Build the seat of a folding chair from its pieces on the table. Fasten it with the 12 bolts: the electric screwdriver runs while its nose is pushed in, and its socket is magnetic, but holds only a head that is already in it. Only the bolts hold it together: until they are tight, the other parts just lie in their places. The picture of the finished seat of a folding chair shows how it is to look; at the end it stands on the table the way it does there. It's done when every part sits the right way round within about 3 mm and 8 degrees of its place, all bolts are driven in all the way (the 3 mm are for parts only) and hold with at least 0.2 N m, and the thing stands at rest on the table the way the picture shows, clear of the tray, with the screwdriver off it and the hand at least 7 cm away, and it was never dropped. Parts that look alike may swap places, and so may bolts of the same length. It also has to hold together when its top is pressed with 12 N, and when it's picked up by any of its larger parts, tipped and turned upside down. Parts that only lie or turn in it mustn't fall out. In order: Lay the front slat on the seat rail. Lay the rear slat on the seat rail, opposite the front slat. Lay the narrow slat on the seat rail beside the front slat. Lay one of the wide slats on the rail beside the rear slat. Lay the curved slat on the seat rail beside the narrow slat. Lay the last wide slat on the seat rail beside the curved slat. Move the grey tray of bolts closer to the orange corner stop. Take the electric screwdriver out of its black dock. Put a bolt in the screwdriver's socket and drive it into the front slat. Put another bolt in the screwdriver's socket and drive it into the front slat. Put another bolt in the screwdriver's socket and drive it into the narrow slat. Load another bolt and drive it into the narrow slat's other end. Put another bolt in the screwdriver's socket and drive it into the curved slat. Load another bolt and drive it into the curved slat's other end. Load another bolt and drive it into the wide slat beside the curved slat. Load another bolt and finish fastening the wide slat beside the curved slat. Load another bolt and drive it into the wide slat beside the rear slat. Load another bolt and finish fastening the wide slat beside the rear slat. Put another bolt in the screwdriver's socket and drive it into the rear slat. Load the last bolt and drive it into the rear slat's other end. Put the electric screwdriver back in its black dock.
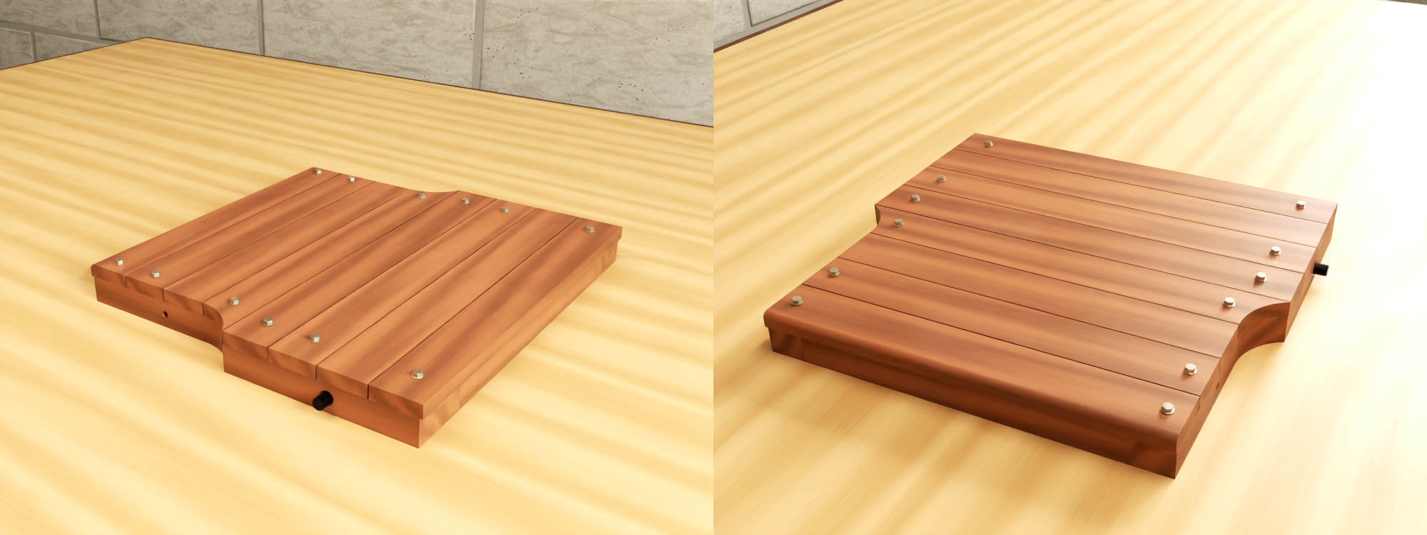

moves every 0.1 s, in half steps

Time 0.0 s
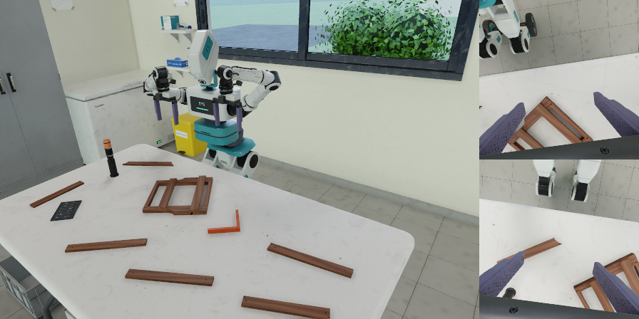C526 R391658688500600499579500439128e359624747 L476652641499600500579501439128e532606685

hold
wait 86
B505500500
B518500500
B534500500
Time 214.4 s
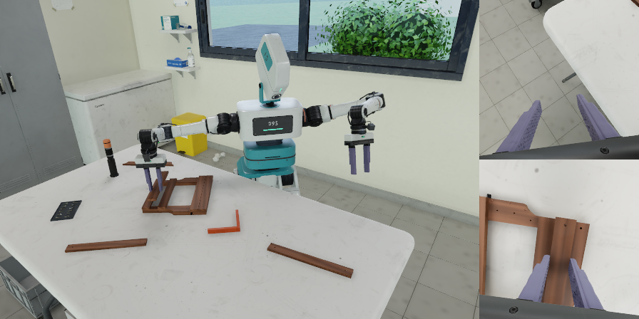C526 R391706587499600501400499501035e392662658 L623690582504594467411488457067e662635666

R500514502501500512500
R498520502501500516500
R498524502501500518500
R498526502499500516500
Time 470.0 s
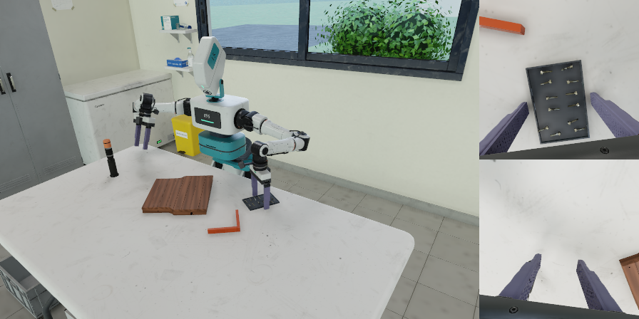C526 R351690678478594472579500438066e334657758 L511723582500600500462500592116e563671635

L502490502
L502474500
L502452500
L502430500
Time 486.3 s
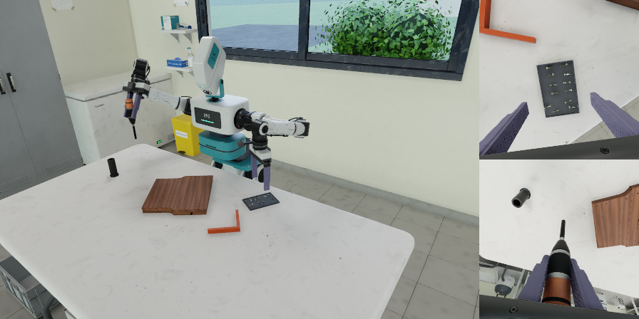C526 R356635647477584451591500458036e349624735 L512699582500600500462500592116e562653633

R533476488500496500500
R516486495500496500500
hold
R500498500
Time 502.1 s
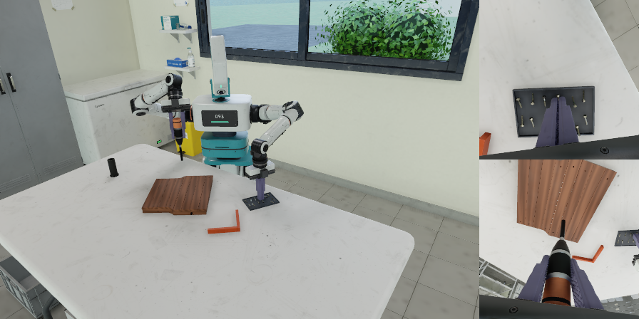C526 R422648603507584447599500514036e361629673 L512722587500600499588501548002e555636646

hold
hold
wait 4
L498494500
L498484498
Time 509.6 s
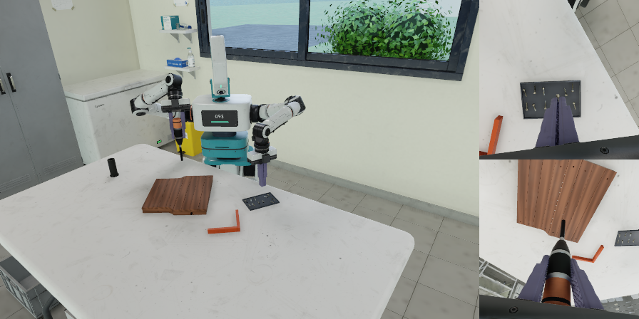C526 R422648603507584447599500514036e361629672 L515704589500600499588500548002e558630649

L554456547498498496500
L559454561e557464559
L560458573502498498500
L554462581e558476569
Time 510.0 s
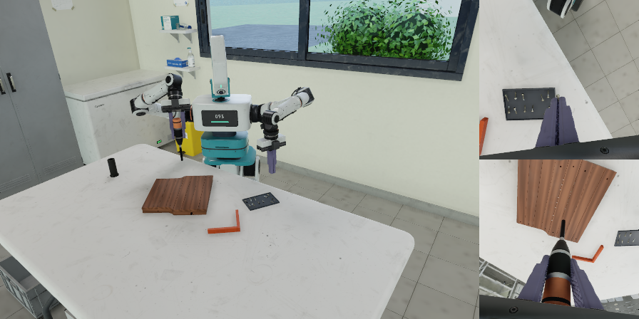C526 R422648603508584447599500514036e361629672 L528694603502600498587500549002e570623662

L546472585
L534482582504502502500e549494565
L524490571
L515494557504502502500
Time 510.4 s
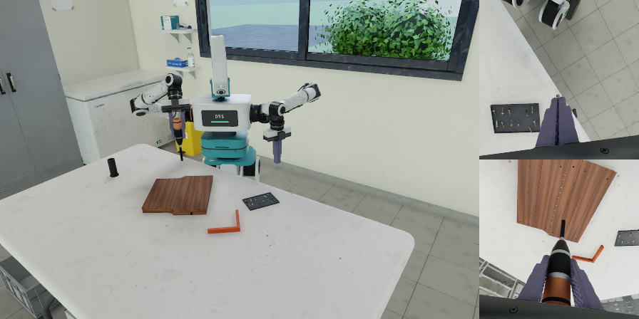C526 R422648603507584447599500514036e361629672 L534691620500600498588500548002e582622676

L508498538e517504527
L503500520
hold
hold
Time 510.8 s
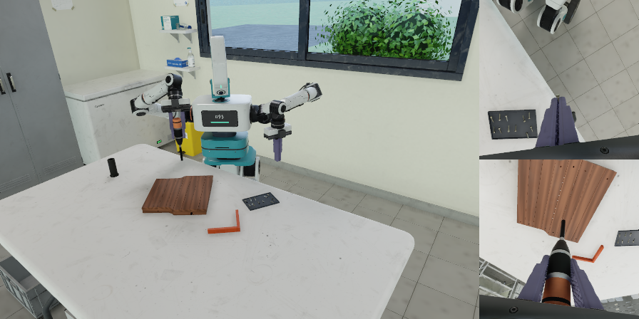C526 R422648603507584447599500514036e362629673 L535691623500600500588500548002e584623680

hold
hold
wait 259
L502500502
L506500504502498502500
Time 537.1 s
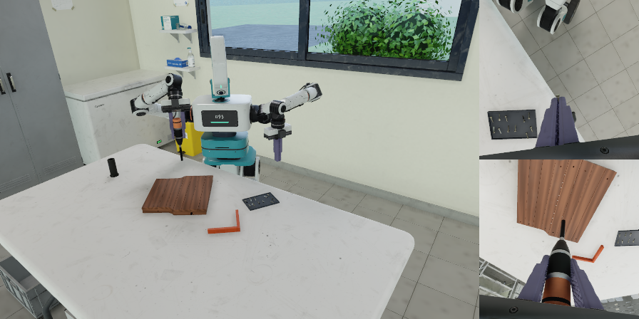C526 R422648603507584447599500514036e362629672 L535691624500600500588500548002e584623680

L508498504502494504500e507498512
L510498507502494508500e507494518
L509496511501492510500e511496525
L511496513501490512500e513502527
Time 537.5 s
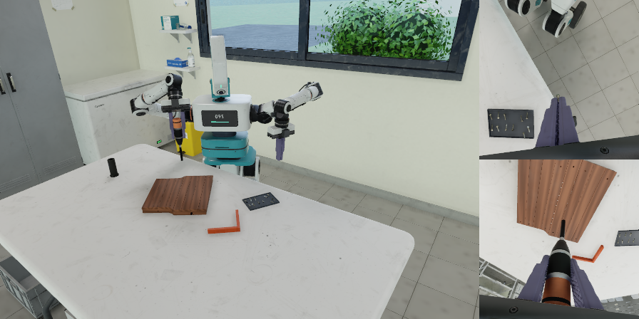C526 R422648603507584447599500514036e361629672 L537690625493600501585505553002e586622684

L511498515503490514500e515502529
L509498515503490516500e516504531
L505498514503488520500e516506535
L501498518505486524500e518512539
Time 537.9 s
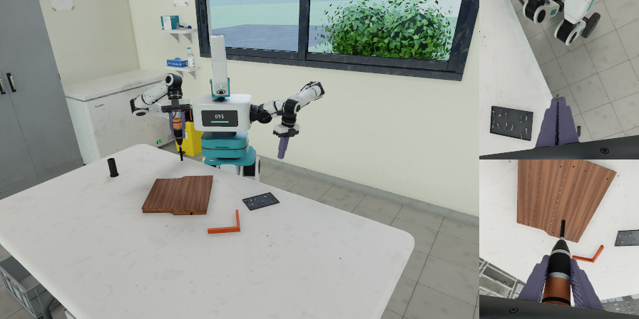C526 R422648603507584447599500514036e361629672 L539690628479598502578516560002e590624691

L493496516504486530500e520518539
L483496515504486536500e524526539
L471492513502486544500e530544538
L460488508501488548500
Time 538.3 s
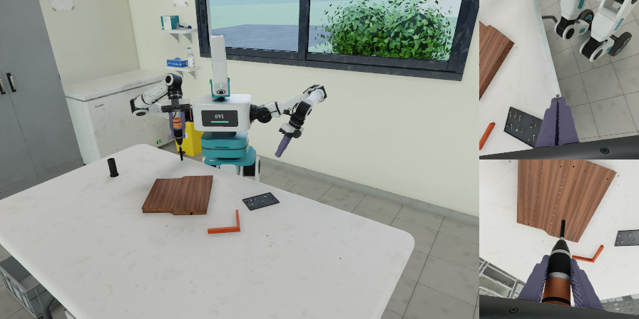C526 R422648603507584447599500514036e361629673 L534688631451587500563536569002e595630699

L454486504501492548500
L456486502500496540500
L462484500500498530500e514572501
L468486500501498524500e508552498
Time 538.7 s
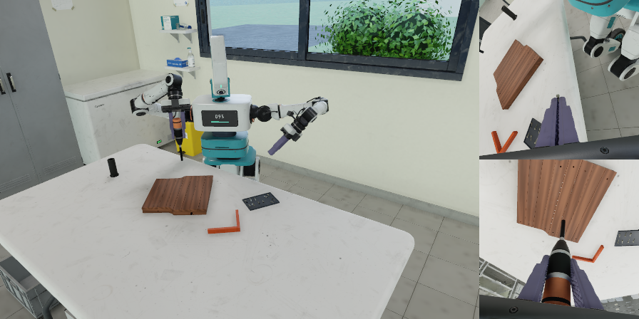C526 R422648603507584447599500514036e361629672 L525685631429570498549551571002e601648701

L470486498499500524500e504534502
L464482498499502526500e502522502
Re500496502 L458478498500502530500e502522498
L454472498500502532500e502520496
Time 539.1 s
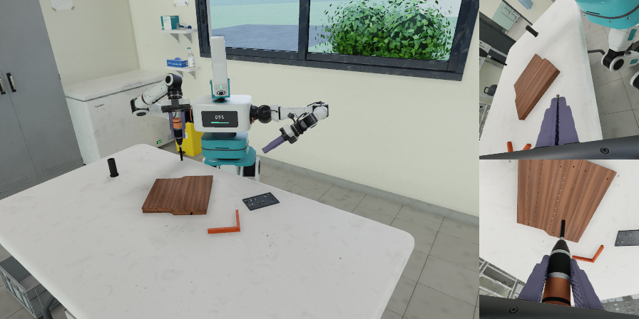C526 R422648603507584447599500514036e362630673 L517680631416554499538561570002e601655701

L450470497498502530500
L450472499500504530500
L450468499501506528500
L452470501499506526500e497514480
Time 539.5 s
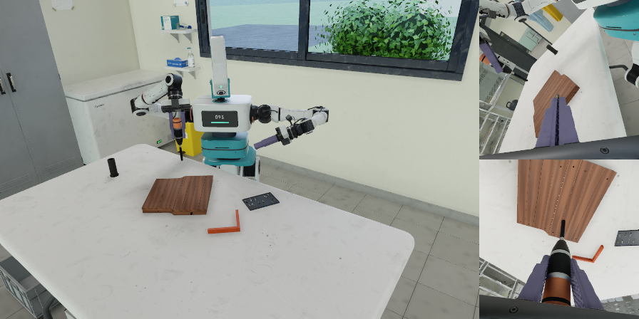C526 R422648603507584447599500514036e362629673 L506674631406534502526568569002e601660697

L456470502499506524500e495502482
Re502502500 L460474502501504520500e495502480
L462478502501504516500
L462464502501506518500
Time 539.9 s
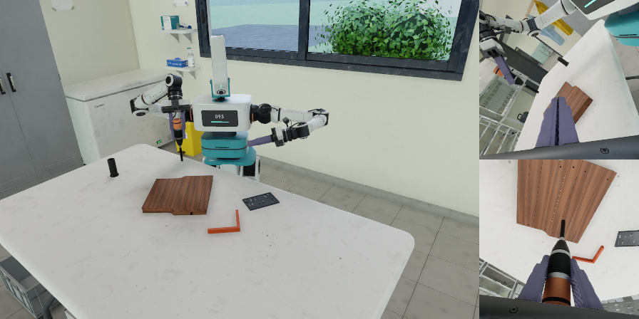C526 R422649603507584447599500514036e361629673 L498669631402521505519571568002e600662693

L464466504501506516500e493494476
L474482503501504512500
L482490501502502508500
L488494501500502504500
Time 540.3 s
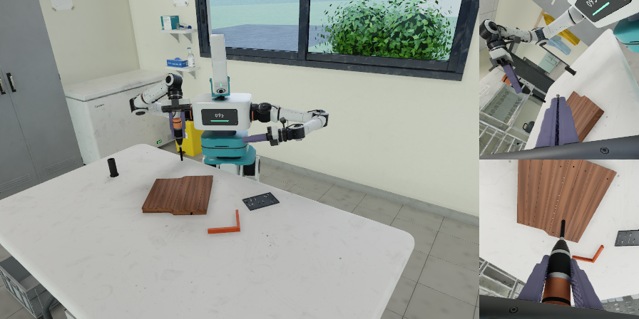C526 R422648603507584447599500514036e361628673 L492665631401513509516571568002e598662689

L492494502e500496496
L498496502500500502500
L500498500
hold
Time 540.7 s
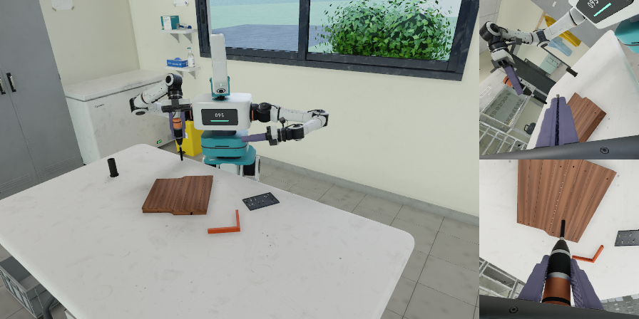C526 R422648603507584447599500514036e361628673 L492664632401512509515572568002e598662689

hold
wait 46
R500500500 L498502500
R500504500 L488506497504502500500
R500508500 L472512491510502499500
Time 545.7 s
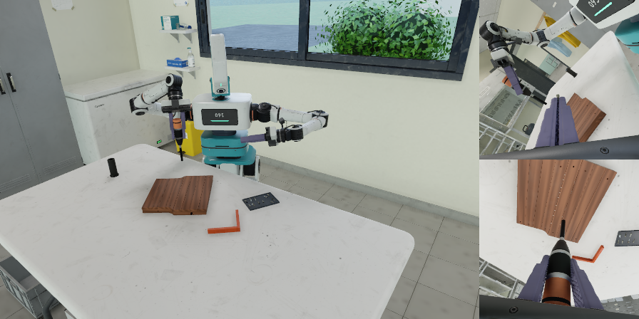C526 R422649603507584447599500514036e361629673 L490665631401512510516570570002e598663687

R498512500 L453520484516504497500
R498514502 L435526479520504497500
R500514502 L419532474524506497500
R500510502 L411536469528506495500
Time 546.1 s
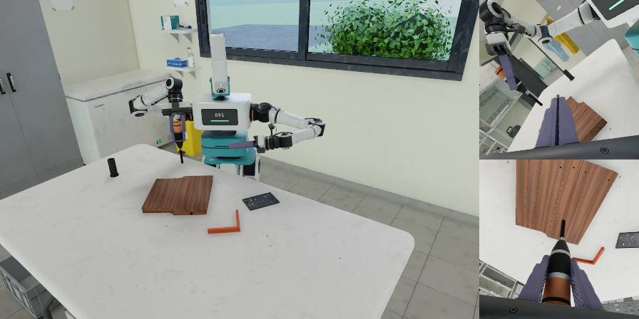C526 R421652603507584447599500514036e359630673 L475671626402512517521557579002e591669674

R500508500 L407536469530506496500
R500508500 L407536471530506496500e430520424
R500508502 L409540469528506493500
R500508502 L410544467528504491500
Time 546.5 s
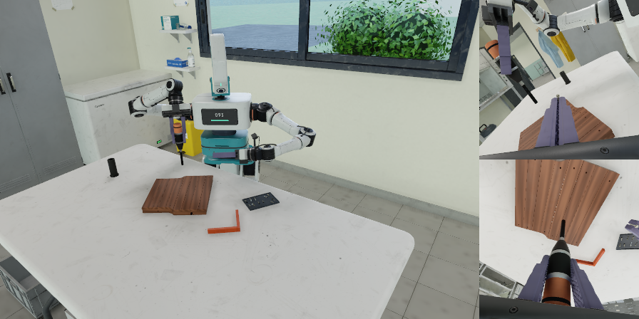C526 R421654603507584447599500514036e359631673 L454680619404512526528537589002e575675656

R500508500 L408546467528504491500
R500506500 L406544467528506491500
R500506502 L405540469528506491500
R500508502 L409538471526506491500
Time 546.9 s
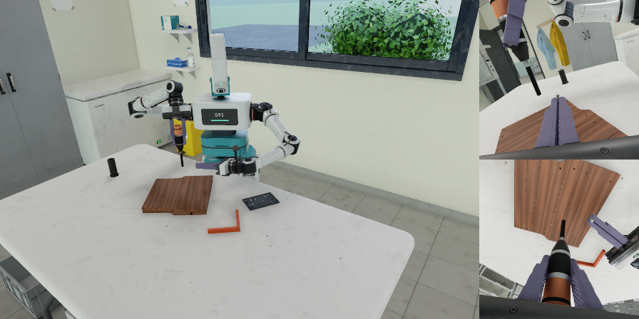C526 R421657603507584447599500514036e358632673 L434689613407511534535515592002e553679644

R500508500 L421534474524504491500
R500508500 L437530479520504491500
R500506500 L457522486514502495500
R500504500 L474512491508500496500
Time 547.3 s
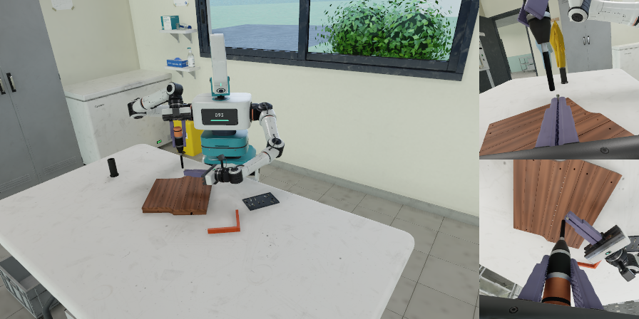C526 R421659603507584447599500514036e358633673 L421695609408511538539500592002e533680639

L490506495
R500500502
hold
hold
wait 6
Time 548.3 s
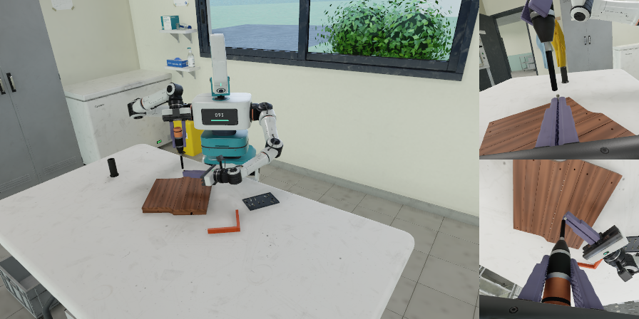C526 R421659603507584447599500514036e357634673 L421695608408511538538500592002e531680639

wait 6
R502500502
R504504502
R504508502
R504510504 L500498500
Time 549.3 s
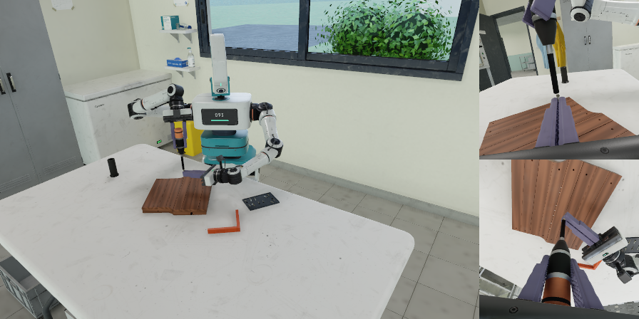C526 R422661604507584447599500514036e357634673 L421695608408511538538500592002e531680639

R502510504500502500500
R500510502
R500512502
R500514502
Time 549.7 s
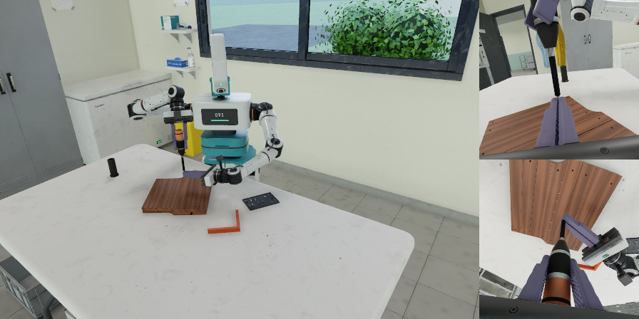C526 R422662604507584446599500513036e357635673 L421696608408512538538499592002e531680639

R500514500
R500514500
hold
hold
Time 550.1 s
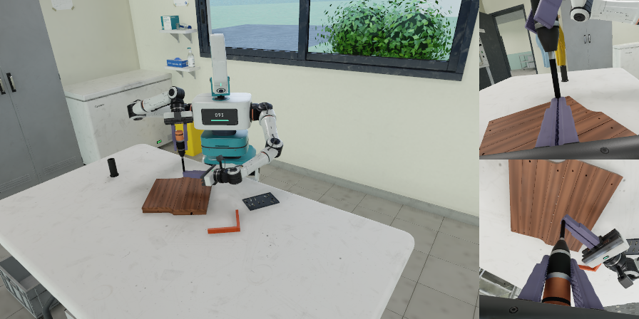C526 R422663604507584446599500513036e357636673 L421696608408512538538500592002e531680639

R500506500
R500502500
R500500500
R500500500
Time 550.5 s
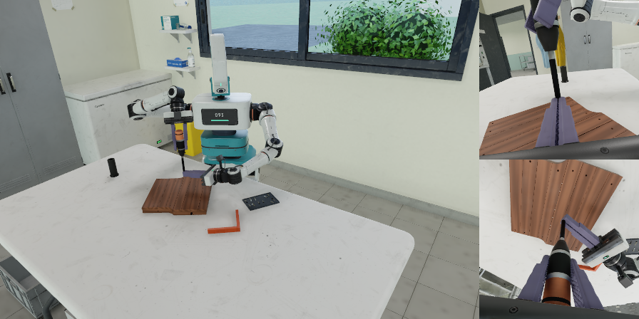C526 R422663604507584446599500513036e357635672 L421695608408512538538500592001e531680639

R500500500
hold
hold
hold
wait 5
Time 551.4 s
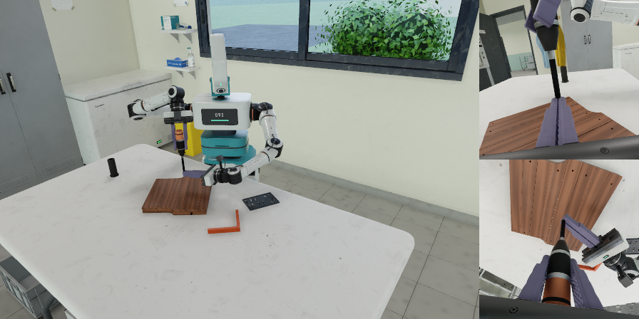C526 R422663604507584447599500513036e357635672 L421696608408512538538500592001e531680639

hold
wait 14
L500498500500500502514
L500498500500500502513
hold
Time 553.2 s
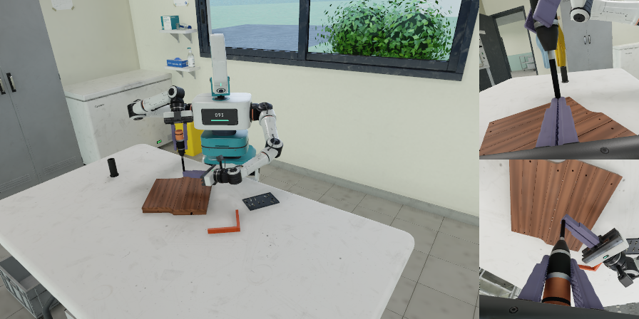C526 R422663604507584447599500513036e357635672 L421696608408511538538500592001e531680639

L500498500502500500500
hold
hold
hold
